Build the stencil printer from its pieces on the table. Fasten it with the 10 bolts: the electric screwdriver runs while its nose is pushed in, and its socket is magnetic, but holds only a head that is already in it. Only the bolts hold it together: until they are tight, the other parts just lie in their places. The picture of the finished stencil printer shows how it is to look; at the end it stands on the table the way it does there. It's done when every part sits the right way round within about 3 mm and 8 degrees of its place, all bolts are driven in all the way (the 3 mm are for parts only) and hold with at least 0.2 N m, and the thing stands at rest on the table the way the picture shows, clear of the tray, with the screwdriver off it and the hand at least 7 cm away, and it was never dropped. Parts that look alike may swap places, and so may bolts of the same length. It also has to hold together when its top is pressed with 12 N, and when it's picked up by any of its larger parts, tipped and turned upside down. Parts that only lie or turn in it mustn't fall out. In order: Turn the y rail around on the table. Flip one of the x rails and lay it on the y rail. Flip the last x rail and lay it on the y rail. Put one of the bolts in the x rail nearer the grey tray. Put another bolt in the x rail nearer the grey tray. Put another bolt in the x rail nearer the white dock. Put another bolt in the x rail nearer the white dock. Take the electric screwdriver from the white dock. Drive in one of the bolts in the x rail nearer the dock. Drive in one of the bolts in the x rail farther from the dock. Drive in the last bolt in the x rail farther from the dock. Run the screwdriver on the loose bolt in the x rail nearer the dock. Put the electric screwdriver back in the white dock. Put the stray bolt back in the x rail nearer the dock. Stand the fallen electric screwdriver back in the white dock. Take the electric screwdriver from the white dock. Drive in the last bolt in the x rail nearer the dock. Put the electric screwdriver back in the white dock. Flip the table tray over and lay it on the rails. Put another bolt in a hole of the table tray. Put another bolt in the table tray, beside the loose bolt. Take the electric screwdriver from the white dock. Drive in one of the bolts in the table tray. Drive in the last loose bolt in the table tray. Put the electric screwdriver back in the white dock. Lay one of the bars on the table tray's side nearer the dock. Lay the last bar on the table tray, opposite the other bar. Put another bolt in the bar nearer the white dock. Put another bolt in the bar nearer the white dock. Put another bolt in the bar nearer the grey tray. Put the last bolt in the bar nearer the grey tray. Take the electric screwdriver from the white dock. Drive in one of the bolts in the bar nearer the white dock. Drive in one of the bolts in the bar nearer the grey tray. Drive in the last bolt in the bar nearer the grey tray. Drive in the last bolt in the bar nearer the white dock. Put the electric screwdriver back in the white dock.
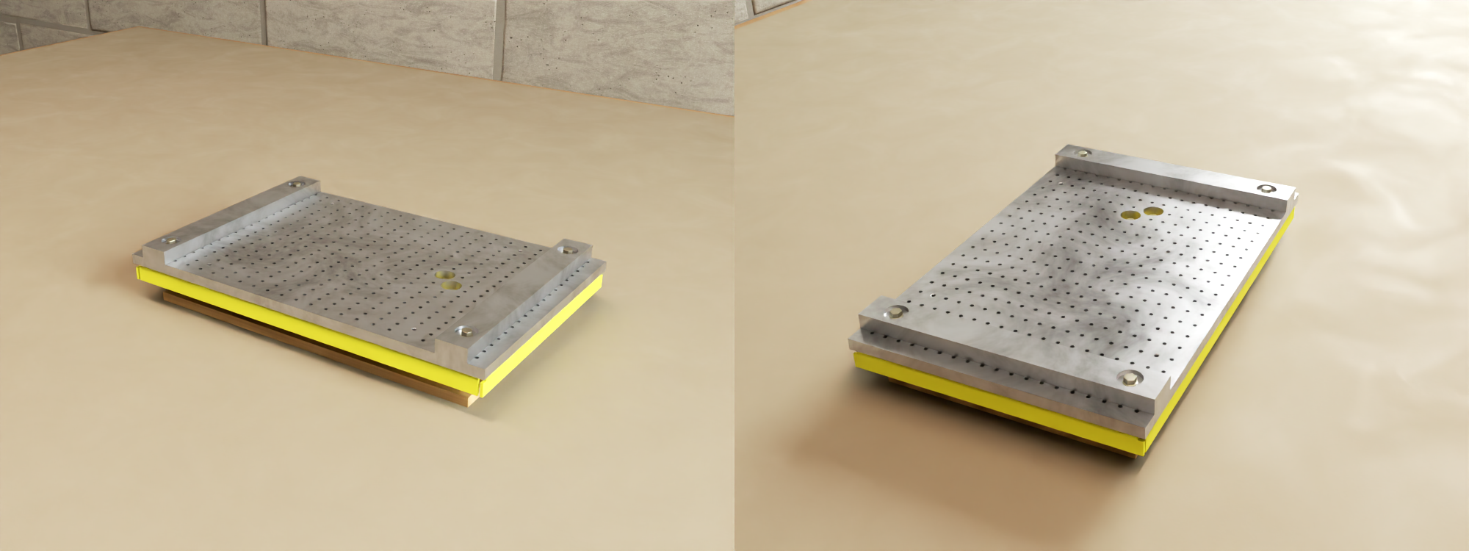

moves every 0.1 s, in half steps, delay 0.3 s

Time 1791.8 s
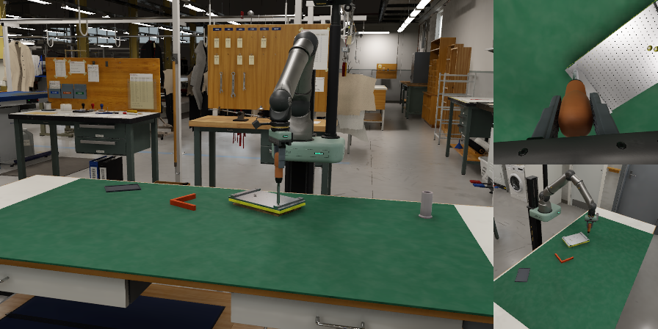C511 R534590678501600499472501596034e562479747

hold
R502506500
hold
R500506500
R500508500
hold
R500508500
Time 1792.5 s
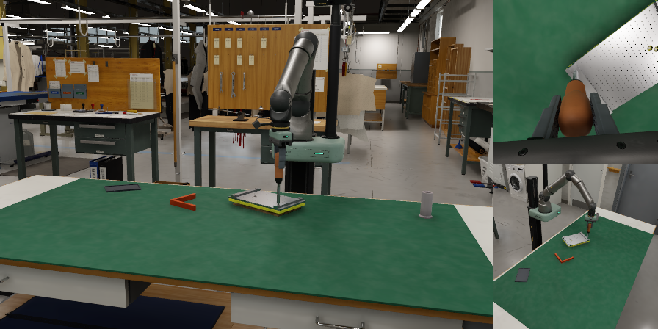C511 R534590678500600499472501596034e562479747

hold
R500508502
hold
R500506500
R500508500
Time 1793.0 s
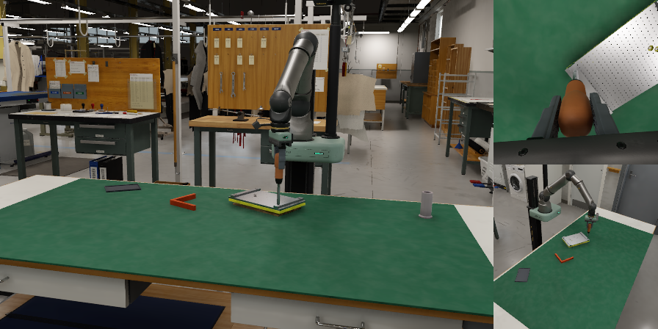C511 R534591678501600499472501596034e562480747

hold
hold
hold
R500508500
hold
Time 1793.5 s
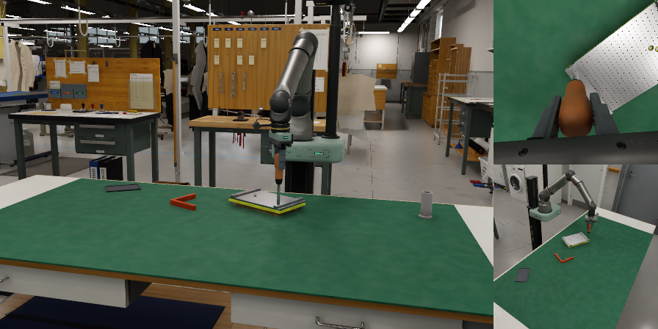C511 R534591678501600499472501596034e562480747

hold
R500508500
hold
R500508502
R500508500
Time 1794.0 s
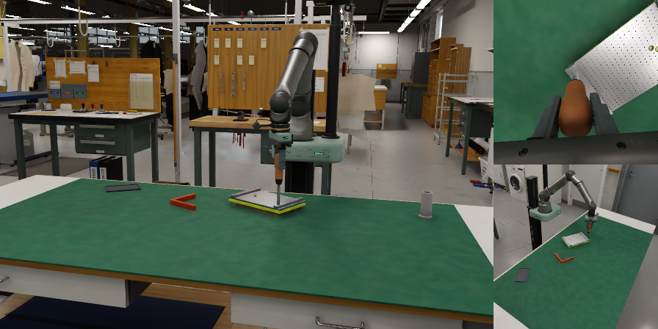C511 R534591678501600499472501596034e562480746

R500508500
hold
hold
R500510500
hold
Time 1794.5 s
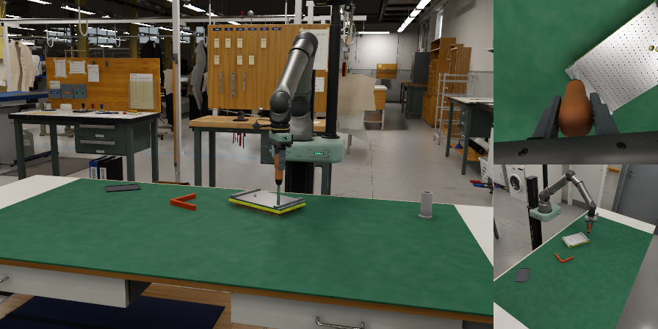C511 R534592678501600499472501596034e561480746

R500510500
R500510500
R500512500
hold
hold
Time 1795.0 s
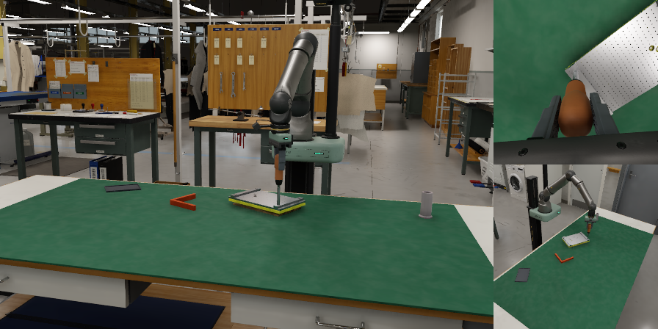C511 R534592678501600500472501596034e561480746

R500510498
hold
R500512498
hold
R500512500
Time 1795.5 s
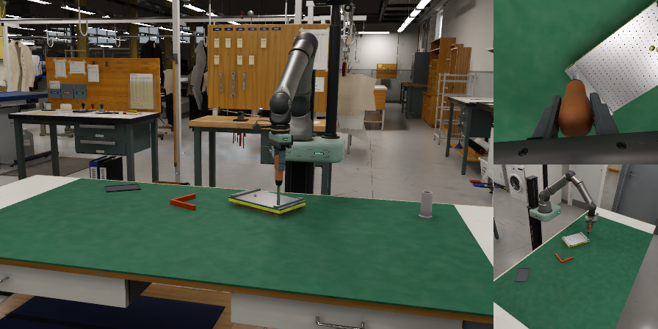C511 R534592678501600500472500596034e561481746

hold
hold
hold
hold
hold
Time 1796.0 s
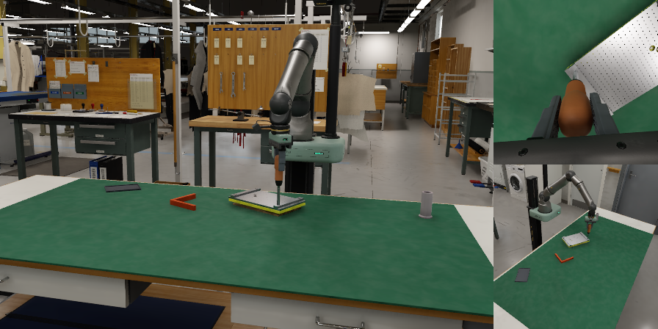C511 R534593678501600500472500596034e561481746

hold
hold
hold
hold
hold
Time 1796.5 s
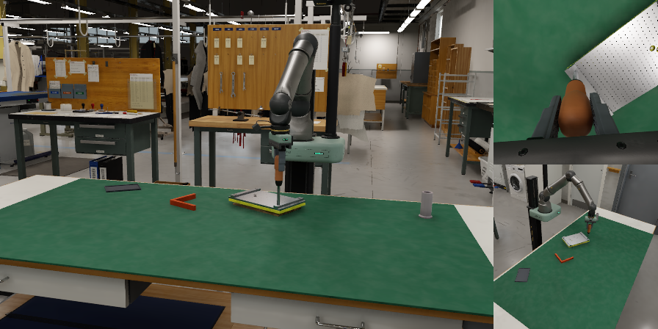C511 R534593678501600500472500596034e561481746

hold
hold
hold
hold
hold
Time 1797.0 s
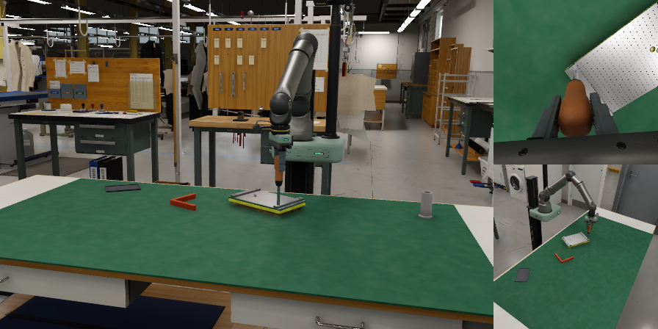C511 R534593678501600500471500596034e561481746

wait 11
R500508500
R500506500
R500502498
R499498498500498500500
R498498500500494500500
R500500500498492501500
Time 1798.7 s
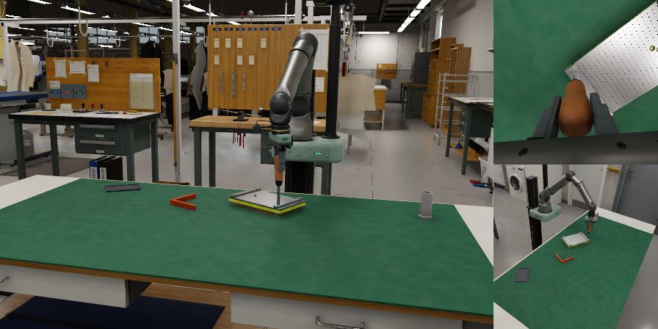C511 R534593678501600500472500596034e561481746

R500500500498492501500
R500498498500492502500
hold
R500496500
R500494500498500500500
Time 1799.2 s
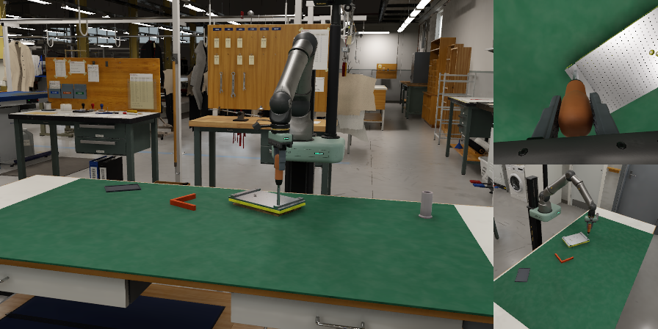C511 R534592678501600500467501594034e561480746

R498492500
R500490500
R500492500
Re509500498
hold
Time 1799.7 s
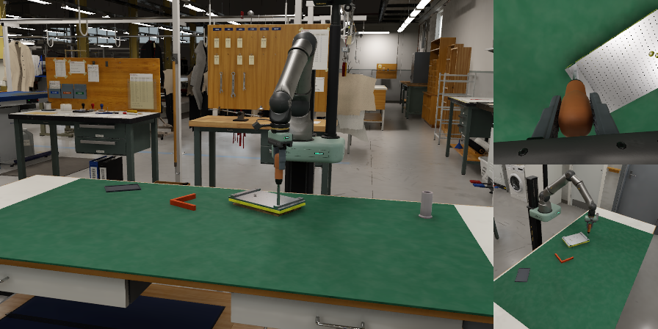C511 R534591678501600499465501594034e561480747

hold
hold
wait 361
R500494500
R500488500
R508478500
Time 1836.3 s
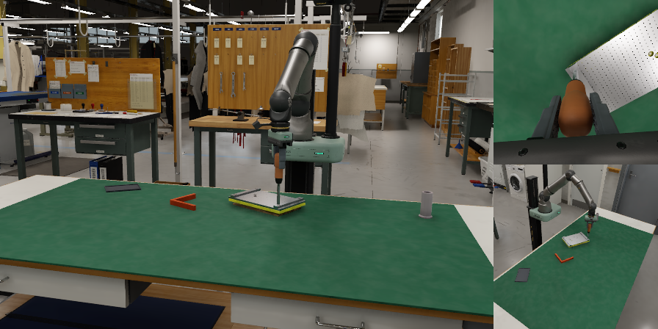C511 R534591678501600499465501594034e562479747

R520472501
R541472501
R559476502
R580480500500502500500
R597484500
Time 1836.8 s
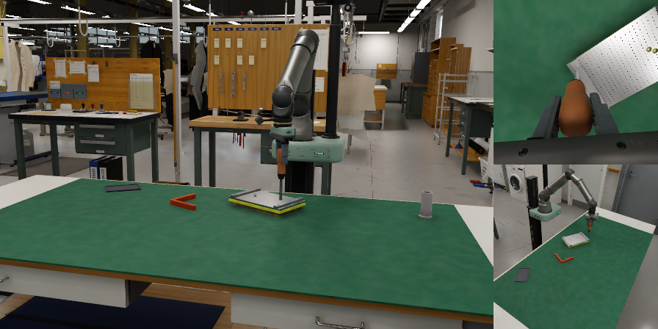C511 R537586678501600499465501594034e563477749

R601486499500502500500
R600486501e550496514
R600488501
R599490499500502500500
R597490498
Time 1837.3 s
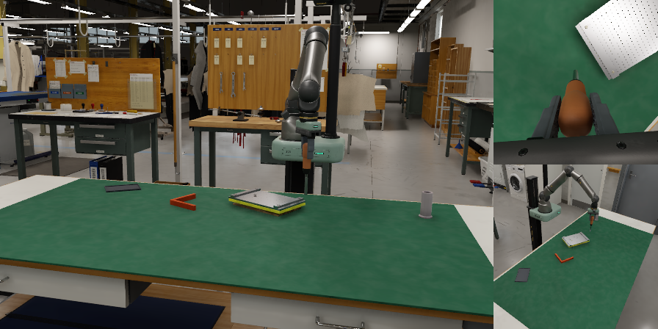C511 R561581678501600499466501594034e573474753

R598488501500502500500
R600486501e545504511
R600484503
R598486503500502500500
R598486501
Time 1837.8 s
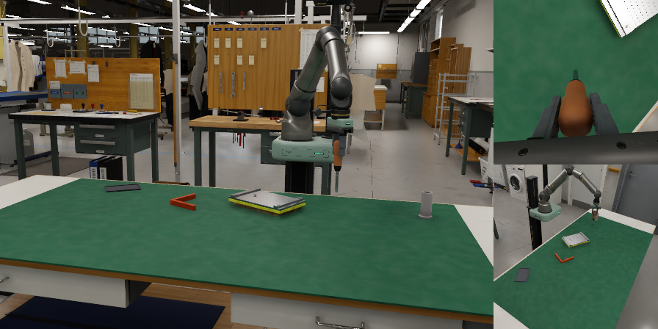C511 R589578678500600499468501595034e585474757

R600486501500502498500
R600486503e546518507
R598486503500502500500
R600486503
R598486501
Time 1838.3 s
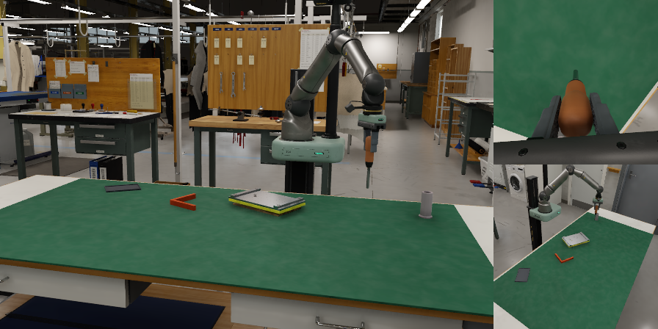C511 R617575679501600500469501595034e596476759

R598486501498502500500
R597490500
R590496501
R582498499
R576498501
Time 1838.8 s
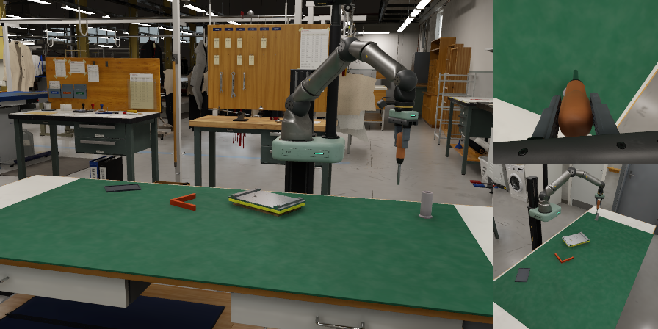C511 R645571680500600499471501596034e609483759

R564504501
R551512500
R535522500e524534495
R518532502
R506544501
